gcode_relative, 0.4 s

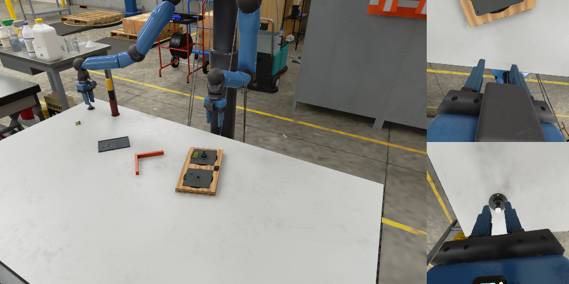R 399 -639 49, 0 0 -100, 99 11 0, 29. L 361 200 124, 2 0 -100, -6 -100 0, 52. Base. Camera 1395 768 791, -73 -41 -55, -49 87 1

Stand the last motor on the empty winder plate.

T1 G91 G1 X0.4 Y-0.5 Z-12.5 A0.0 B0.0 C0.0 S36.7
